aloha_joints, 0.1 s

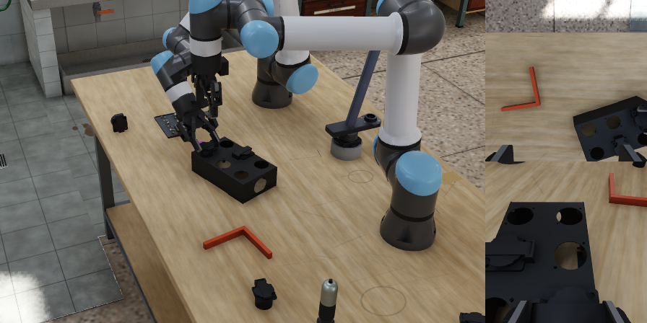R joints 6 13 122 122 46 71, 457 -78 867, -24 68 -70, 94 33 0, 62. L joints 15 6 81 87 90 15, 541 148 1124, 0 0 -100, 0 -100 0, 85. Camera 1084 1538 1946, -35 -76 -55, -91 41 2
[0.270, 0.105, 1.418, 1.523, 1.571, 0.270, 1.00, 0.102, 0.232, 2.130, 2.124, 0.808, 1.241, 0.73]

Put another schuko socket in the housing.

[0.270, 0.105, 1.418, 1.523, 1.571, 0.270, 1.00, 0.102, 0.242, 2.135, 2.141, 0.809, 1.243, 0.56]
